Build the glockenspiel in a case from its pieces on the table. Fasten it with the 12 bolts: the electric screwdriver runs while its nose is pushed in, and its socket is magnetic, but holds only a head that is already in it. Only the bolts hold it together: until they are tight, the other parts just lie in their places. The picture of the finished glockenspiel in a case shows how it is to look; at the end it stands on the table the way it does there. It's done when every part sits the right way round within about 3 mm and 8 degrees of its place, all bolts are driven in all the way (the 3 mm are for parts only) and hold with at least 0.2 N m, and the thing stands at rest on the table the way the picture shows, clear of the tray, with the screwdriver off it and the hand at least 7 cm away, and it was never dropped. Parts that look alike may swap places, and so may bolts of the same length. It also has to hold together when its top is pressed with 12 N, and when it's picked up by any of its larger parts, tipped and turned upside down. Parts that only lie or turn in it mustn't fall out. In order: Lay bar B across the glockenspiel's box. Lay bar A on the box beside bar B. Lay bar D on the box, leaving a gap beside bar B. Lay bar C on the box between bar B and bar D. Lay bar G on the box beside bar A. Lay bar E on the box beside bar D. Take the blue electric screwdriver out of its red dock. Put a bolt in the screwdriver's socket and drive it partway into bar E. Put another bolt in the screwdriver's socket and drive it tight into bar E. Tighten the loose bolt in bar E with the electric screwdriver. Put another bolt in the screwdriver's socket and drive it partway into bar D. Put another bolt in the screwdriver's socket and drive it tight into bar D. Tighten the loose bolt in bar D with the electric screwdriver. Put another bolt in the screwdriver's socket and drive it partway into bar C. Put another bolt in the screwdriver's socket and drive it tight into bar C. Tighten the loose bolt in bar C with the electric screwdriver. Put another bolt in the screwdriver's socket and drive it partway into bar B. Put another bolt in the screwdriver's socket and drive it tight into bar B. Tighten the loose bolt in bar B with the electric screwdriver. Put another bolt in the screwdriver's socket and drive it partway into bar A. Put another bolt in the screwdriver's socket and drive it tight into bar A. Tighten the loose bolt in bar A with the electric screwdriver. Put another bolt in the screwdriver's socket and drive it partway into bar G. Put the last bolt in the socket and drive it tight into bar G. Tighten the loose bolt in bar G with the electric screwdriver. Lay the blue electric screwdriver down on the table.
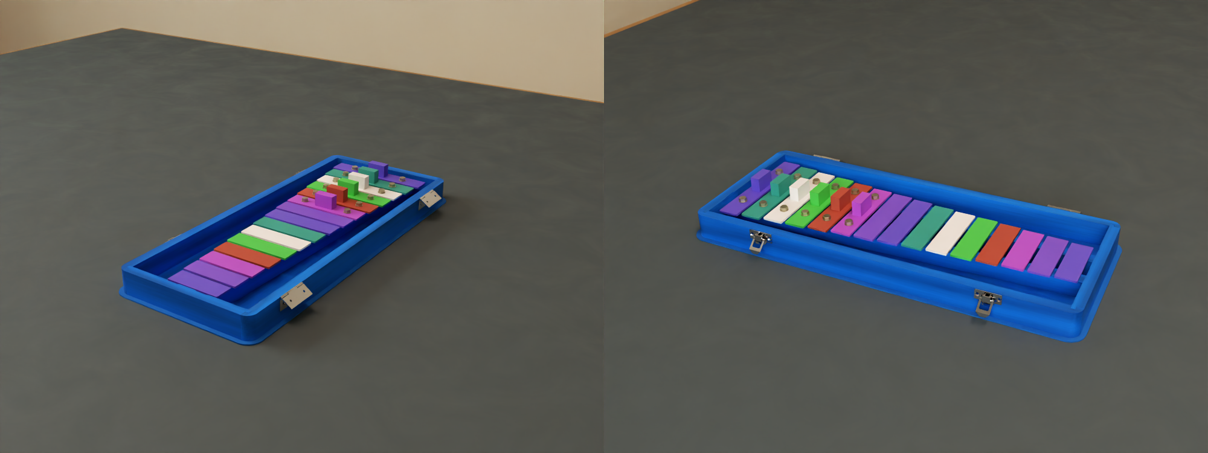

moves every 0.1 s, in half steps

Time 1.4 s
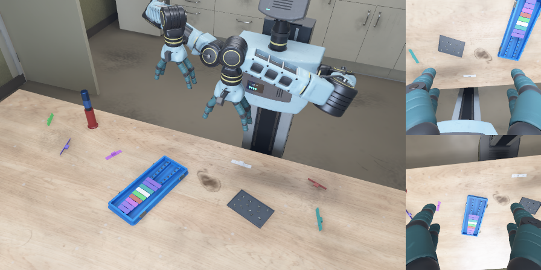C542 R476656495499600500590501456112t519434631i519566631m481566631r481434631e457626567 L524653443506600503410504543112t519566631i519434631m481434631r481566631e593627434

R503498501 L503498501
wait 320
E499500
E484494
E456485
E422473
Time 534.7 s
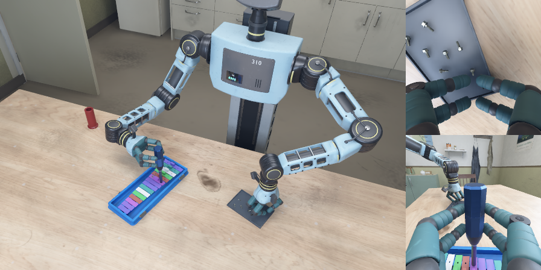C542 R463715453583506445445502416022t519482629i519521631m481521631r481482630e464710545 L557743421501599488590504543006t519511609i519489609m481489609r481511609e629667440

hold
hold
hold
hold
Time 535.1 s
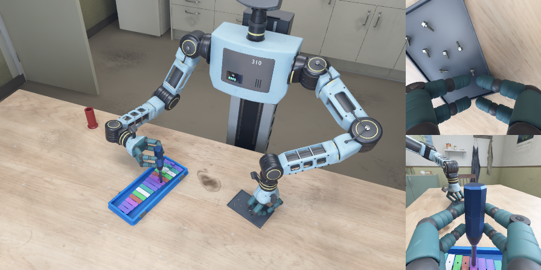C542 R463715453583506445445502416022t519482629i519521631m481521631r481482630e464710545 L557743421501599488590504543006t519511609i519489609m481489609r481511609e629667440

hold
hold
hold
hold
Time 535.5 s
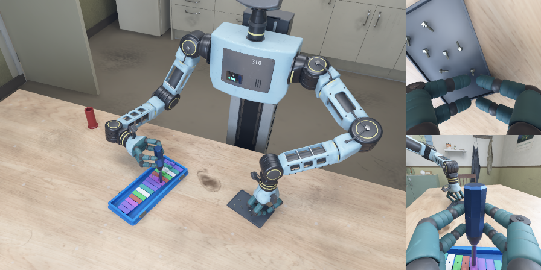C542 R463715453583506445445502416022t519482629i519521631m481521631r481482630e464710545 L557743421501599488590504543006t519511609i519489609m481489609r481511609e629667440

hold
hold
R500504500
R500498500
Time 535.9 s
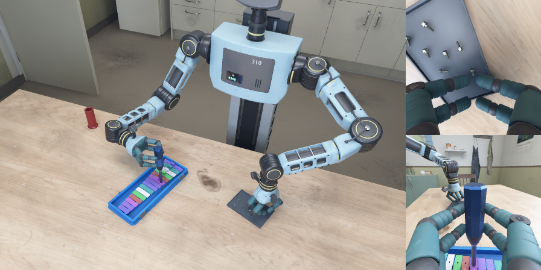C542 R463715453583506445445502416022t519482629i519521631m481520631r481482630e464710545 L557743421501599488590504543006t519511609i519489609m481489609r481511609e629667440

R499486503
R491474509
R478468519
R459466534498498501500
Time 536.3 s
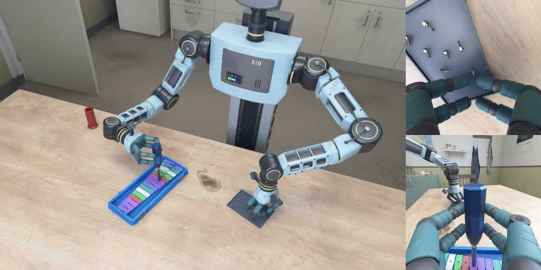C542 R461711454583507445445502417022t519482629i519520631m481521631r481482630e463710546 L556743421501599488590504543006t519511609i519489609m481489609r481511609e629667440

R451478542t500523489
R459498536
R473510523498500501500
hold
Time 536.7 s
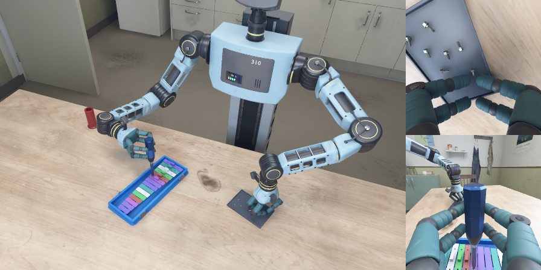C542 R454711459584507446445501416022t519482629i519520631m481520631r481482630e460708548 L556743421501599488590504543006t519511609i519489609m481489609r481511609e629667440

hold
hold
hold
hold
hold
R501498502
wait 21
R503500503
hold
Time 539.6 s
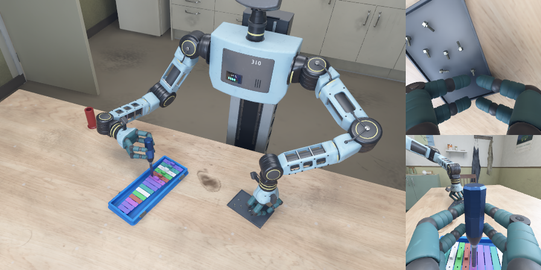C542 R454711460584507446445501416022t519482629i519520631m481520631r481482630e460708548 L556743421501599488590504543006t519511609i519489609m481489609r481511609e629667440

R503502503
R503504503
R503506503
hold
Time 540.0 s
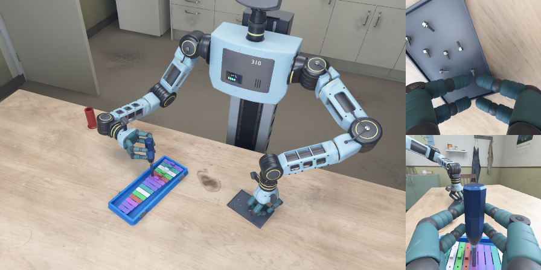C542 R455712460584507446445501416022t519482629i519520631m481520631r481482630e460708548 L556743421501599488590504543006t519511609i519489609m481489609r481511609e629667440

R501504502
R501504502
R501506502
hold
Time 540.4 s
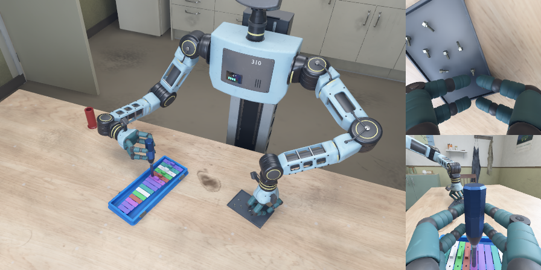C542 R455713460584507446445501416022t519482629i519520631m481520631r481482630e460708548 L556743421501599488590504543006t519511609i519489609m481489609r481511609e629667440

R503508501
R503506501
R501506502
R501506502
